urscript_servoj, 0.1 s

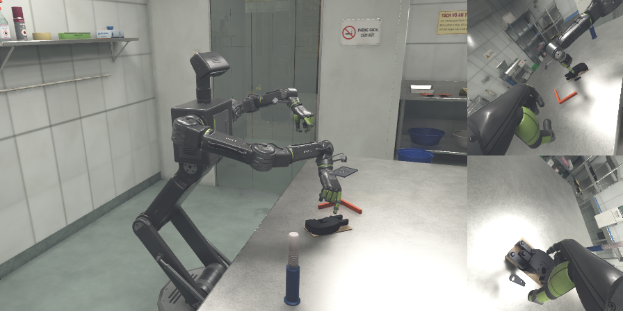R joints 75 0 -82 55 44 -103 94, 575 -50 91, -22 -6 -97, 68 -73 -10, 59, tips 18 -2 125, 15 101 125, 6 44 74, -10 41 66, -22 39 60. L joints -21 85 37 124 103 -57 -9, 400 302 287, 16 -14 -98, -75 63 -21, 16, tips 17 -25 106, 17 -69 107, 6 -44 74, -10 -40 66, -21 -39 59. Torso joints 395. Base. Camera 762 -1513 749, -36 89 -30, 93 37 -2
servoj([1.3122, 0.0025, -1.4375, 0.9600, 0.7765, -1.7970, 1.6425]) # right
rq_move(97) # right
set_thumb([0.018, -0.002, 0.125]) # right
set_index([0.015, 0.101, 0.125]) # right
set_middle([0.006, 0.044, 0.074]) # right
set_ring([-0.010, 0.041, 0.066]) # right
set_little([-0.022, 0.039, 0.060]) # right
servoj([-0.3664, 1.4907, 0.6513, 2.1588, 1.7907, -1.0017, -0.1556]) # left
rq_move(213) # left
set_thumb([0.017, -0.025, 0.106]) # left
set_index([0.017, -0.069, 0.107]) # left
set_middle([0.006, -0.044, 0.074]) # left
set_ring([-0.010, -0.040, 0.066]) # left
set_little([-0.021, -0.039, 0.059]) # left
set_torso([0.395])
set_base([0.000, 0.000, 0.0000])

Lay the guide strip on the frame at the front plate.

rq_move(65) # right
set_thumb([0.015, -0.012, 0.124]) # right
set_index([0.015, 0.105, 0.124]) # right
set_little([-0.021, 0.039, 0.060]) # right
set_middle([0.007, -0.043, 0.074]) # left
